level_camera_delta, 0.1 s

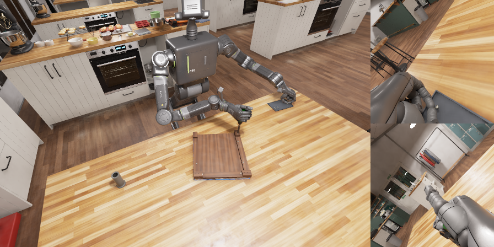R 323 630 737, 100 1 4, 4 1 -100, 0, tips 65 95 80, 22 44 73, 5 43 74, -12 42 73, -29 46 75. L 681 839 1030, 10 99 -3, -97 11 23, 0, tips 18 -40 105, 19 -53 107, 6 -44 67, -10 -41 60, -21 -40 54. Base. Camera 850, -5 69 72, 100 7 0

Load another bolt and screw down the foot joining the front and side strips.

R500500500500500501500t498500500i500500497m500501497r500500497l500499498 L499487500t501497499i501505498m500500500r500500500l500500500 B500500500
